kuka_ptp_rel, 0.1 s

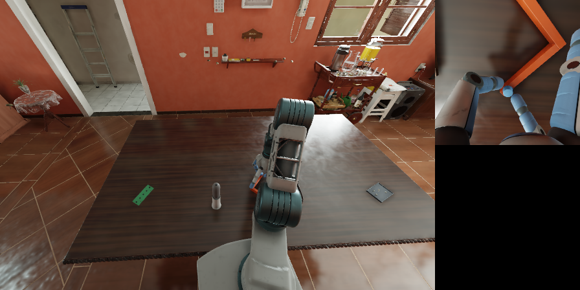R joints 24 1 36 117 0 26 -65, 525 -211 32, 1 0 -100, 76 65 1, 26, tips 0 -22 158, 124 0 138, 0 22 157, -124 0 138. Torso joints 591. Base. Head -11 44. Camera 21 148 807, 70 -13 -70, -19 -98 0

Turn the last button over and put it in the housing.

PTP_REL {A1 -0.06, A2 -0.02, A3 0.16, A4 -0.13, A5 0.00, A6 -0.03, A7 0.08}
GRIP(18.6)
SET_thumb({thumb_x 0.0, thumb_y 3.1, thumb_z 0.0})
SET_middle({middle_x 0.0, middle_y -2.6, middle_z -0.1})
